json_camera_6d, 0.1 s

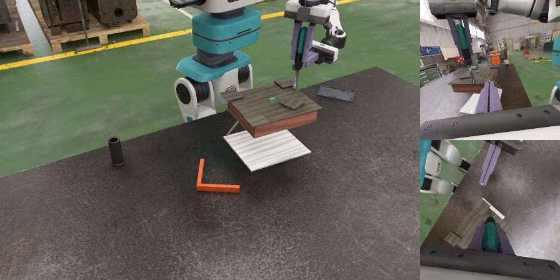R 289 -270 1195, -4 84 55, 84 32 -43, 27. L 320 -269 1357, -73 50 -45, -67 -44 60, 2. Base. Camera 802, 0 -81 -59
{"right": {"position": [0.289, -0.270, 1.195], "rotation": [0.537, -0.444, 0.717, 0.842, 0.323, -0.431], "gripper": 0.027}, "left": {"position": [0.320, -0.269, 1.357], "rotation": [-0.102, -0.743, -0.661, -0.671, -0.439, 0.598], "gripper": 0.002}, "base": [0.000, 0.000, 0.000]}

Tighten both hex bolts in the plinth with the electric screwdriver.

{"right": {"position": [0.292, -0.269, 1.195], "rotation": [0.123, -0.525, 0.842, 0.992, 0.075, -0.099], "gripper": 0.000}, "left": {"position": [0.320, -0.269, 1.357], "rotation": [-0.102, -0.743, -0.661, -0.671, -0.439, 0.598], "gripper": 0.000}, "base": [0.000, 0.000, 0.000]}
